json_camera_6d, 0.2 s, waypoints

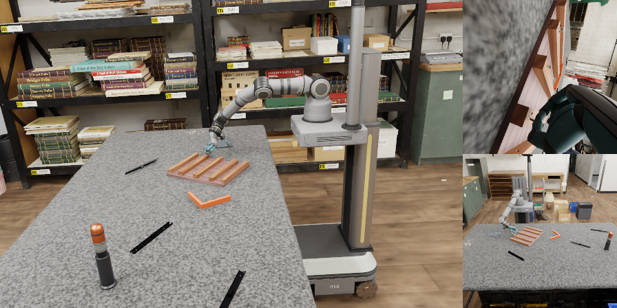R -137 -2 1972, -68 74 1, 35 33 -88, 0, tips 15 34 90, 16 44 91, 6 36 58. Base. Camera 743, -6 -93 -36
{"arm": {"position": [-0.137, -0.002, 1.972], "rotation": [0.649, 0.593, 0.476, 0.347, 0.326, -0.879], "gripper": 0.000, "thumb": [0.015, 0.034, 0.090], "index": [0.016, 0.044, 0.091], "middle": [0.006, 0.036, 0.058]}, "base": [0.000, 0.000, 0.000]}

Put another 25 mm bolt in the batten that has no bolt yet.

{"arm": {"position": [-0.135, -0.003, 1.972], "rotation": [0.649, 0.593, 0.476, 0.347, 0.326, -0.879], "gripper": 0.000, "thumb": [0.015, 0.035, 0.089], "index": [0.016, 0.043, 0.091], "middle": [0.006, 0.036, 0.058]}, "base": [0.000, 0.000, 0.000]}
